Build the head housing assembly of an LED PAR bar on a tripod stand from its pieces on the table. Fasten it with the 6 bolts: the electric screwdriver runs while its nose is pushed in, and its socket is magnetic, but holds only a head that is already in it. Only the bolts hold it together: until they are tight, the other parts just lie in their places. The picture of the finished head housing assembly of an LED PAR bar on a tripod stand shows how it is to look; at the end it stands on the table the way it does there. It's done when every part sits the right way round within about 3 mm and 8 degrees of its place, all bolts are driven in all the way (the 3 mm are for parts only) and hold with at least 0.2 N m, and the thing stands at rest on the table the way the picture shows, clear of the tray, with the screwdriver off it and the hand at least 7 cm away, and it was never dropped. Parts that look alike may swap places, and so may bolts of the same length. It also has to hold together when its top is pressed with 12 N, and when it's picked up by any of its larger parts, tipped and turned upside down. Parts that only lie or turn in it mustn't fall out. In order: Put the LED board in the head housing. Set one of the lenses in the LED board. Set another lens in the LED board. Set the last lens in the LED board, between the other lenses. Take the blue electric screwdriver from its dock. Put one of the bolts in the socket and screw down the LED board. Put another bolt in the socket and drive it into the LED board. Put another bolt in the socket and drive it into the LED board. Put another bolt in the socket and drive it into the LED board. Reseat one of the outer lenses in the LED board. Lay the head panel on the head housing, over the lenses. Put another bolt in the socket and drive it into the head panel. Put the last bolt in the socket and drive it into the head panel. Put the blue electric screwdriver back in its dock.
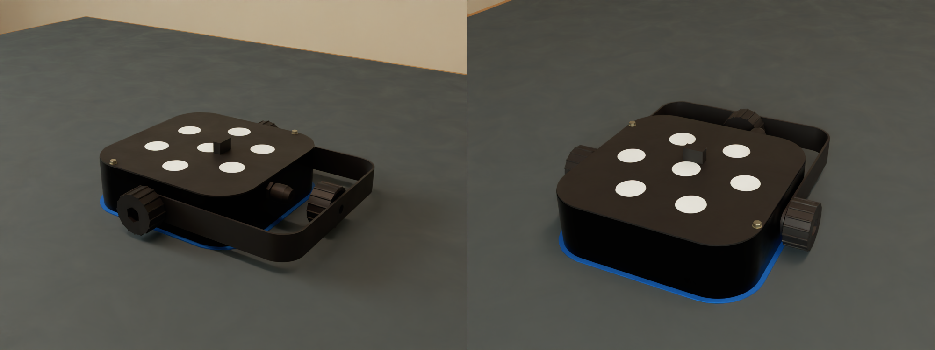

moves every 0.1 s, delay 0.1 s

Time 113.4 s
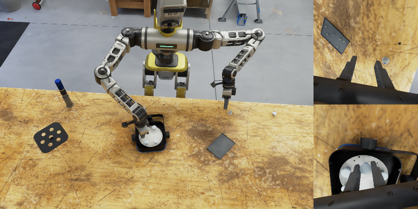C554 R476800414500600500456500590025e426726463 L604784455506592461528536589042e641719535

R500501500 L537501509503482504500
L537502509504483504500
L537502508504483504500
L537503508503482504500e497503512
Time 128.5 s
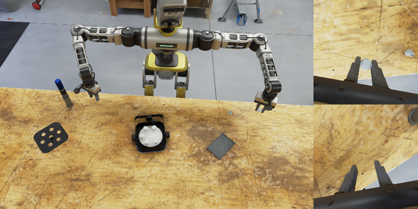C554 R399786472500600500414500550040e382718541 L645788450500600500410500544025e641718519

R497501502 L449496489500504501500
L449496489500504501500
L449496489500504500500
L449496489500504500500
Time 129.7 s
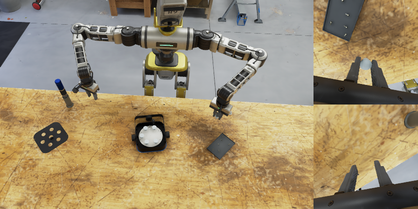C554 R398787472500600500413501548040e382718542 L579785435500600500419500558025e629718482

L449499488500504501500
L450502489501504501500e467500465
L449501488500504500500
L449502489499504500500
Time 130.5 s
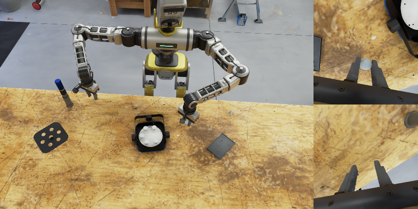C554 R398786472500600500412501548040e382718542 L537786425500600501426500567025e601719457

L449506489499504500500
L450507489499504501500
L453509490500504501500
L460511491500504500500
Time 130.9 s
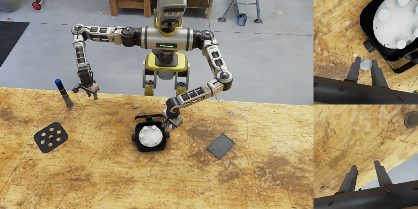C554 R398786472500600500412501548040e382718542 L513789419500600501431500572025e574723450

L469513493499504500500
L482516496
L493518498
L498516499500501500500
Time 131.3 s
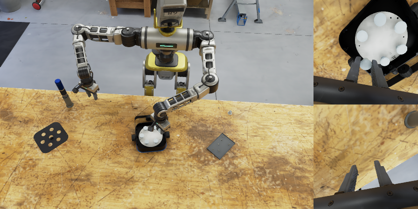C554 R398786472500600500412501548040e382718542 L501795417500600500434500575025e564727450

L500513500500501500500
L501508500
L501504500
hold
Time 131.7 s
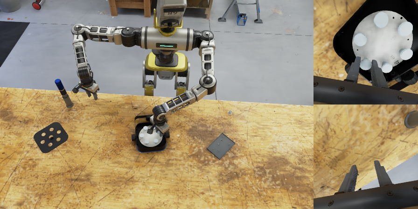C554 R398786472501600500412501548040e382718542 L501800417500600500434500575025e563729450

hold
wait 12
L500501500
L500503500
L500506500
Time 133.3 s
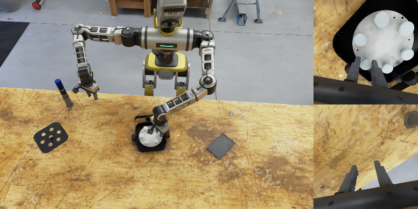C554 R398786472501600500412501548040e382718542 L501801417500600500434500575025e563729450

L499506500
L499505500
hold
hold
hold
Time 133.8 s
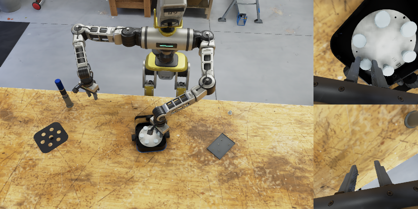C554 R398786473501600500412501548040e382718542 L501802417500600500434500575025e563730450

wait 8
L500501499
L500500498
L501500500
L501500501
L500500500
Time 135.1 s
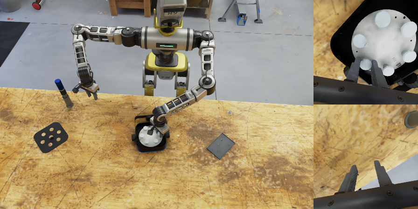C554 R398786472501600500412501548040e382718542 L501802417500600500434500575025e563730450

L498500499
L500500500
hold
L500500500
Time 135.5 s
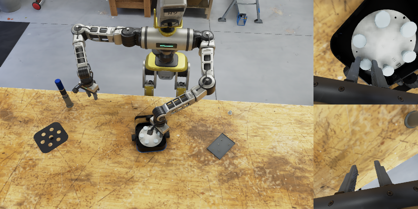C554 R398786472501600500412501548040e382718542 L501802417500600500434500575025e563730450

L498500500
L499500500
L502501499
L501501500
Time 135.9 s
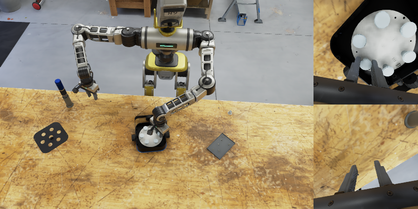C554 R398786472501600500412501548040e382718542 L501802417500600500434500575025e563730450

L500501501
hold
L500501499
L500501499
